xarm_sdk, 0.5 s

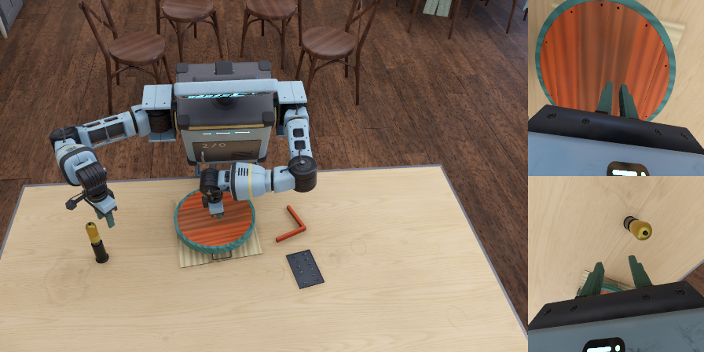R 456 -414 247, -1 0 -100, -71 -71 1, 44. L 359 -43 129, -16 10 -98, 99 8 -15, 13. Base. Camera 1505 -17 1495, -70 8 -71, 9 100 3
right.set_servo_cartesian([455.7, -414.0, 246.8, 179.7, 0.3, -45.1])
right.set_gripper_position(343)
left.set_servo_cartesian([358.5, -42.8, 129.4, -171.5, -6.4, 93.9])
left.set_gripper_position(101)
base.move(0.0, 0.0, 0.0)

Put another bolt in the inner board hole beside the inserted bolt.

right.set_servo_cartesian([455.8, -414.0, 247.2, 179.7, 0.3, -45.1])
left.set_servo_cartesian([427.5, 61.2, 128.3, -171.1, -23.5, 98.0])
base.move(-0.1, 0.2, 0.0)
